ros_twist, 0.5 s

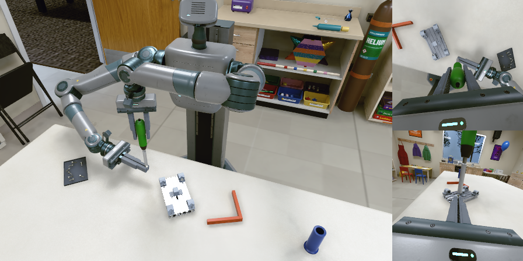R 484 -80 69, 8 98 -16, 100 -9 0, 3. L 486 -70 252, 0 0 -100, 43 -90 0, 36. Base. Camera 1135 379 889, -73 -27 -63, -35 94 1

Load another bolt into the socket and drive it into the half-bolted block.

right_twist: {linear: {x: 0.000, y: 0.000, z: 0.000}, angular: {x: 0.00, y: 0.00, z: 0.00}}
right_gripper: {position: 0.000}
left_twist: {linear: {x: -0.002, y: 0.002, z: -0.026}, angular: {x: 0.00, y: 0.00, z: 0.00}}
left_gripper: {position: 0.026}
cmd_vel: {linear: {x: 0.000, y: 0.000}, angular: {z: 0.000}}
